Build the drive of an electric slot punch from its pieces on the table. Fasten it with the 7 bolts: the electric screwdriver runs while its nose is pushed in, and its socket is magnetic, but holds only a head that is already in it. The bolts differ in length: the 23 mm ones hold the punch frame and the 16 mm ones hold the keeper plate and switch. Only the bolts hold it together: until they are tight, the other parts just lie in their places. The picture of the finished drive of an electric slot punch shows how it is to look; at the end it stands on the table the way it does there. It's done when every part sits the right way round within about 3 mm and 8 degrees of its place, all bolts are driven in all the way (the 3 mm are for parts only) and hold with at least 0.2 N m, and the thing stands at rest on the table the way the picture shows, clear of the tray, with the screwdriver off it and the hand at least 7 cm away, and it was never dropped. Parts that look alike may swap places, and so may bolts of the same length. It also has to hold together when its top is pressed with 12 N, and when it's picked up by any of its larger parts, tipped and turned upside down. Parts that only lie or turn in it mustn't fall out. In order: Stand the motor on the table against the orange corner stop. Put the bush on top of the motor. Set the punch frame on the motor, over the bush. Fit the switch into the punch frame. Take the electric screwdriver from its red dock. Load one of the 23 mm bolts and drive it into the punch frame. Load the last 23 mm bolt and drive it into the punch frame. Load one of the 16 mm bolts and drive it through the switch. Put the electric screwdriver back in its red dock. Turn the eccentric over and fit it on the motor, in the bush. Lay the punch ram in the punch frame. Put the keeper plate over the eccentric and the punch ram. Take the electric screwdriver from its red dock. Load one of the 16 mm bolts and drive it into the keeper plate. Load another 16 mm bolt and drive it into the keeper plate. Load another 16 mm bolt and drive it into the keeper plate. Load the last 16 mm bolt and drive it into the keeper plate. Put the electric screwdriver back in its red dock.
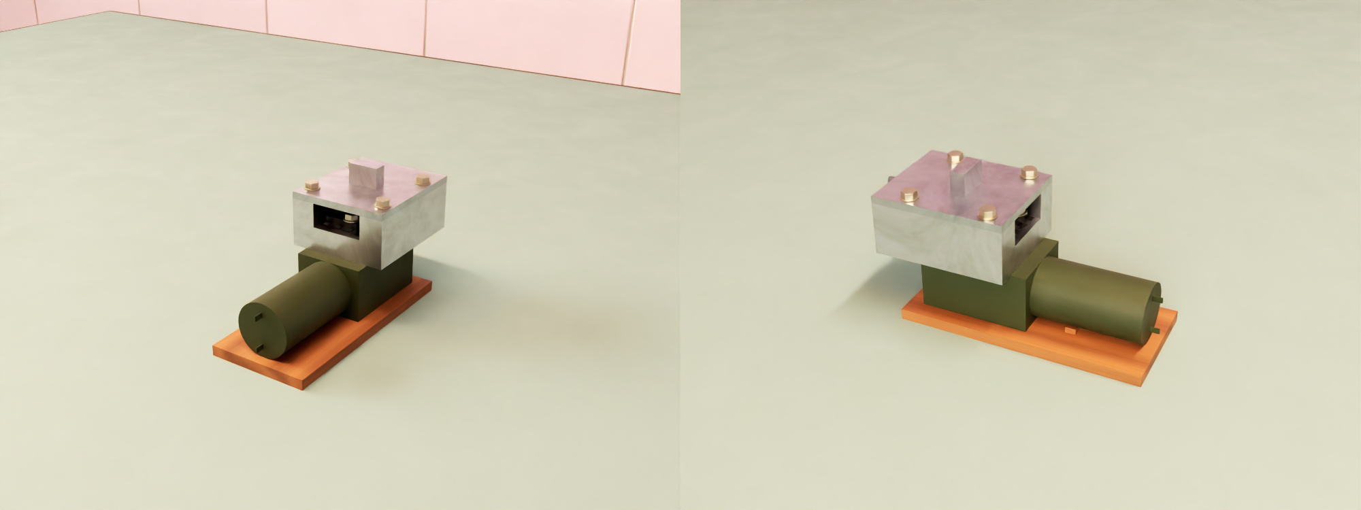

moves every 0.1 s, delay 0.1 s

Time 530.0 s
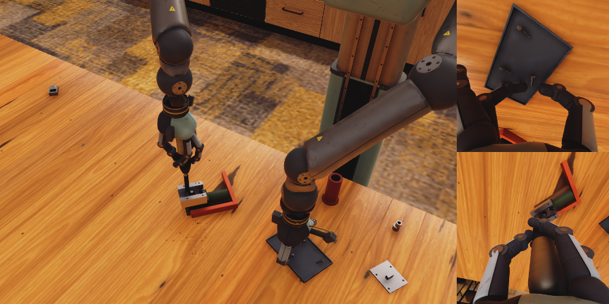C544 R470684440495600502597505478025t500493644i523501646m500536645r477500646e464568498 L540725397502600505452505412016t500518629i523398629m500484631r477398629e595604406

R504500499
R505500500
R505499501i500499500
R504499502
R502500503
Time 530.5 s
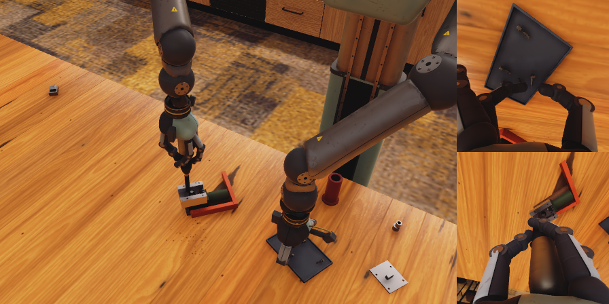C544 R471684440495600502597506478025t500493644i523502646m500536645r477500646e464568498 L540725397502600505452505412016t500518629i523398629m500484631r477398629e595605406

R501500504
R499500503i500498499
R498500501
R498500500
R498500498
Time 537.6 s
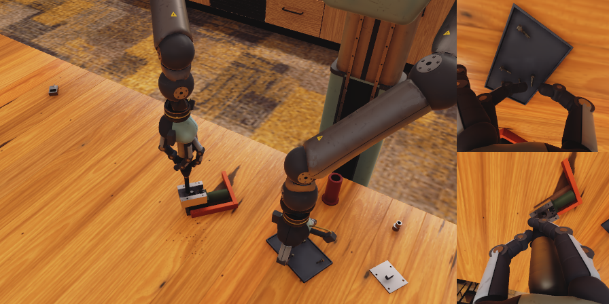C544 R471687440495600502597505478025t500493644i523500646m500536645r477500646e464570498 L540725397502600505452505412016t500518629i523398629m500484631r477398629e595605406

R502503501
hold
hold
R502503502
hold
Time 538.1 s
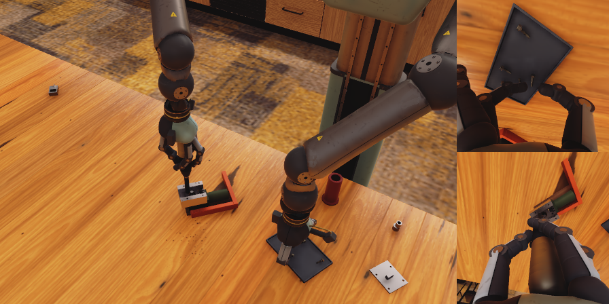C544 R471687440495600502597505478025t500493644i523501646m500536645r477499645e464570498 L540725397502600505452505412016t500518629i523398629m500484631r477398629e595605406

hold
hold
R502503501
hold
hold
R502504502t500519490
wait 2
R502504501
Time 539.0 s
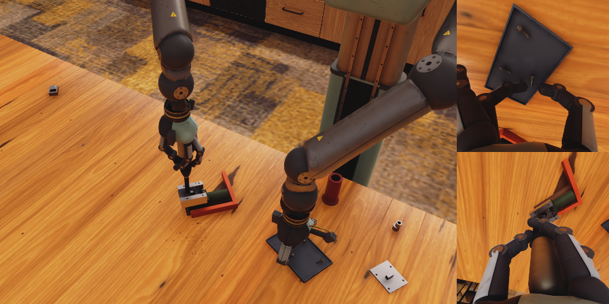C544 R471687440495600502597505478025t500493644i523501646m500536645r477499645e464570498 L540725397502600505452505412016t500518629i523398629m500484631r477398629e595605406

hold
hold
hold
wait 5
R502493502
R502471503
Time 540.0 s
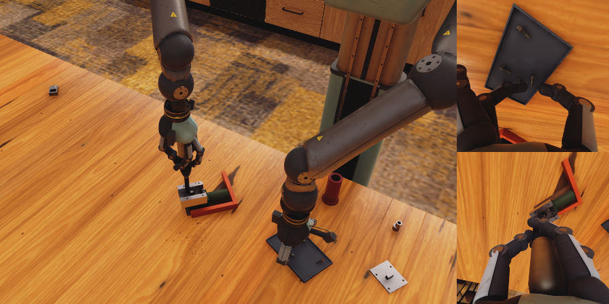C544 R471686440495600502597505478025t500493644i523501646m500536645r477499645e464570498 L540725397502600505452505412016t500518629i523398629m500484631r477398629e595605406

R502463503e498478507
R501474501
R502491501
hold
Rr500501500
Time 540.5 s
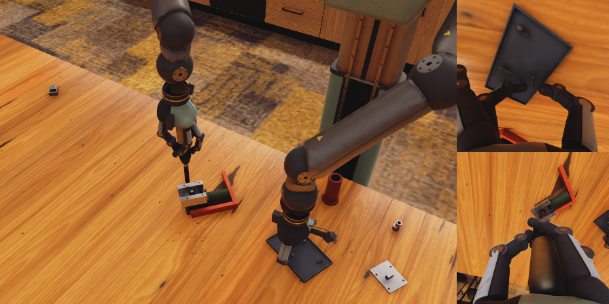C544 R471676441495600502597505478025t500493644i523501646m500537645r477499645e463564501 L540725397502600505452505412016t500518629i523398629m500484631r477398629e595604406

hold
hold
Rr500499500
hold
hold
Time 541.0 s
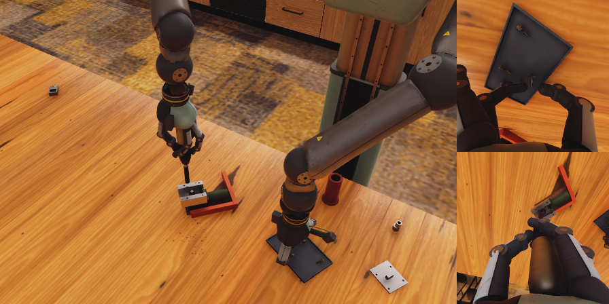C544 R471676441495600502597505478025t500493644i523501646m500537645r477500646e463564501 L540725397502600505452505412016t500518629i523398629m500484631r477398629e595604406

hold
hold
hold
hold
hold
hold
hold
hold
hold
hold
hold
hold
hold
hold
hold
hold
hold
hold
hold
hold
hold
Ri500499500
hold
hold
hold
hold
Ri500498499
hold
hold
Rm500475494
hold
hold
hold
Rt500519489
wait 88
Ri500498499
hold
hold
hold
hold
hold
hold
hold
hold
hold
hold
hold
hold
hold
hold
hold
hold
hold
hold
hold
hold
hold
hold
hold
hold
hold
hold
hold
hold
hold
hold
hold
Rr500499499
hold
hold
hold
hold
hold
hold
hold
hold
hold
hold
hold
Rr500500501
hold
hold
Rr500499499
hold
hold
hold
hold
hold
hold
hold
hold
hold
hold
hold
hold
hold
hold
hold
hold
hold
hold
hold
hold
hold
hold
hold
Rr500501500
hold
hold
hold
hold
hold
hold
hold
hold
hold
hold
hold
hold
hold
hold
hold
hold
hold
hold
hold
hold
hold
hold
hold
Rr500501501
hold
hold
hold
Rr500499500
hold
hold
hold
hold
hold
hold
hold
hold
hold
hold
hold
hold
hold
hold
hold
Rr500499499
hold
hold
hold
hold
hold
hold
hold
hold
hold
hold
hold
hold
Rr500501500
hold
hold
hold
hold
hold
hold
hold
hold
hold
hold
hold
hold
hold
Rt500520488
hold
hold
hold
hold
hold
hold
hold
hold
hold
hold
hold
hold
hold
hold
hold
hold
hold
hold
hold
hold
hold
hold
hold
hold
hold
hold
hold
hold
hold
hold
hold
hold
hold
Rr500501501
hold
hold
hold
Rr500499500
Ri500499500
hold
hold
Ri500498499
hold
hold
hold
hold
hold
hold
hold
Rr500499499
hold
hold
hold
hold
hold
hold
hold
hold
hold
Rt500519489
hold
hold
hold
hold
hold
hold
hold
hold
hold
hold
hold
hold
hold
hold
hold
hold
hold
hold
hold
hold
hold
hold
Rr500501500
hold
hold
hold
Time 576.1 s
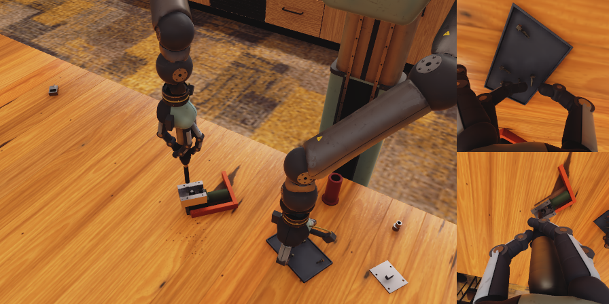C544 R471676441495600502597505478025t500494644i523501646m500537645r477500646e463564501 L540725397502600505452505412016t500518629i523398629m500484631r477398629e595604406

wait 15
Ri500498499
hold
hold
hold
hold
L502499501500499500500
L505501501500495500500
L508503501500492500500
L508505501500492500500
L506506502500494500500
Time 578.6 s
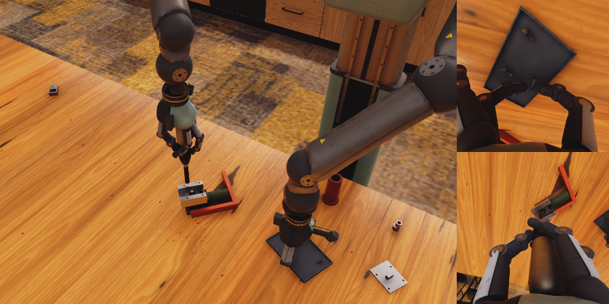C544 R471676441495600502597505478025t500494644i523501646m500537645r477500646e463564501 L542726398502600505460505408016t500518629i523398629m500484631r477398629e597606406

L504505502
L503503503500499500500
L503501505
L504499507
L504499507
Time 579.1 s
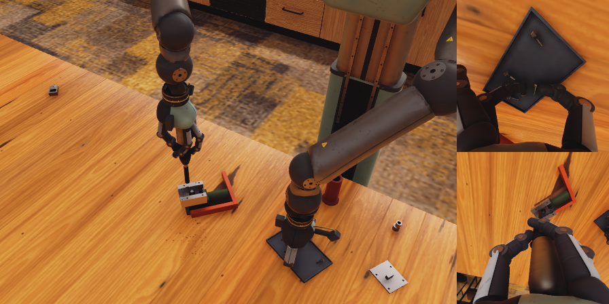C544 R471676441495600502597505478025t500494644i523501646m500537645r477500646e463564501 L544728400502600505463505407016t500518629i523398629m500484631r477398629e598607406

L503498506
L502496504
L501494502500498500500
L499493500502494499500
L497492498504491499500
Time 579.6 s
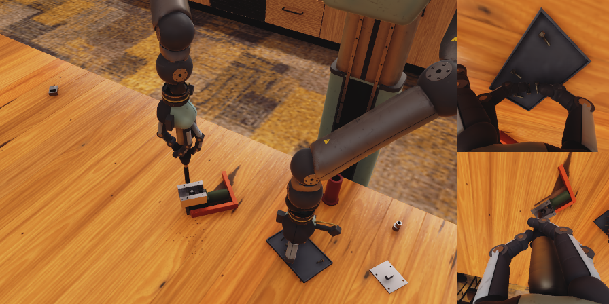C544 R471676441495600502597505478025t500494644i523501646m500537645r477500646e463564501 L544726401503600506467507406016t500518629i523398629m500484631r477398629e599607405

L495493498504491499500
L497495499504492499500
L499496501
hold
hold
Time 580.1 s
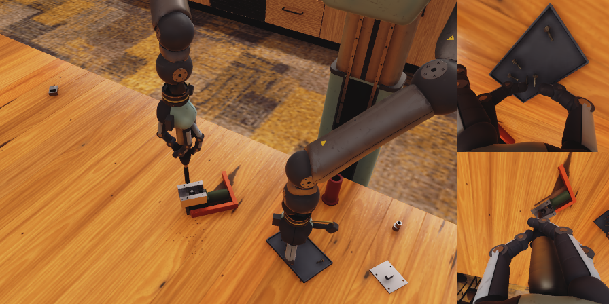C544 R471676441495600502597505478025t500494644i523501646m500537645r477500646e463564501 L542724400503599512478512403016t500518629i523398629m500484631r477398629e597607406

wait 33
Rr500501501
L503501500498503500500
L505503499497506501500
L505505499496508502500
Rr500500499 L505506498496508501500
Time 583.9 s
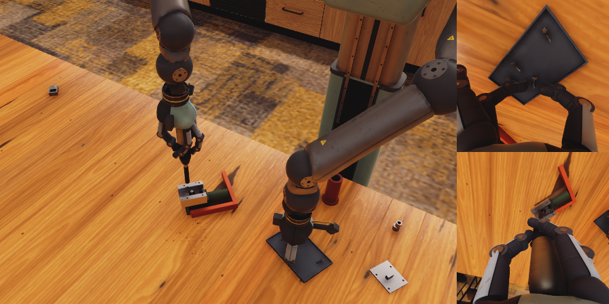C544 R471676441495600502597505478025t500494644i523501646m500537645r477501646e463564501 L543726400503600508472509405016t500518629i523398629m500484631r477398629e598607405

L504505498497505501500
L501504498
Rr500501501 L500502497
L499500496
L500499495
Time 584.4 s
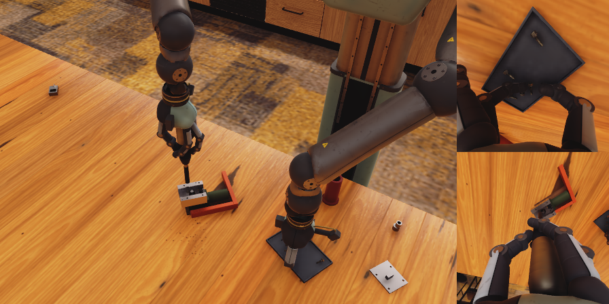C544 R471676441495600502597505478025t500494644i523501646m500537645r477500646e463564501 L543728398502600505466505406016t500518629i523398629m500484631r477398629e597608407

L500499495
L500498495
Rr500500499 L500496498500501500500
L500493502500504500500
L499491506500507500500
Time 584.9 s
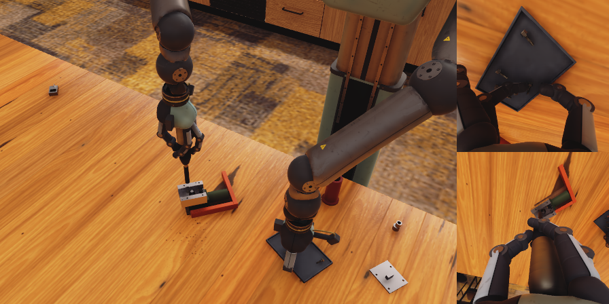C544 R471676441495600502597505478025t500494644i523501646m500537645r477500646e463564501 L542727396502600505465505407016t500518629i523398629m500484631r477398629e596607407

Rr500501501 L499492506500509500500
L499494506500509500500
L499496504500506500500
hold
hold
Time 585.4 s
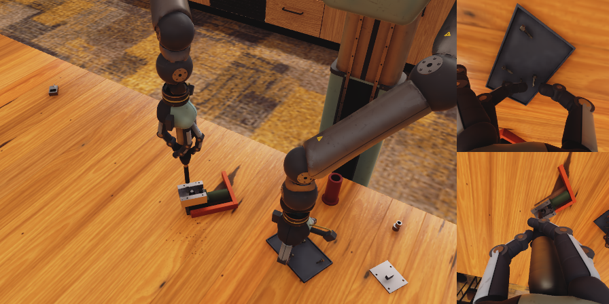C544 R471676441495600502597505478025t500494644i523501646m500537645r477501646e463564501 L541725398503600505452505412016t500518629i523398629m500484631r477398629e595605406

Rr500500499
hold
hold
Rr500501501
hold
hold
hold
hold
hold
Rr500499500
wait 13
Rr500499499
hold
hold
hold
hold
hold
hold
hold
hold
Lt500497500m500503500
L502501500499501500500t500497499i500500501m500504498r500501501
L502503500499502500500t500494497i500504504m500509495r500505504
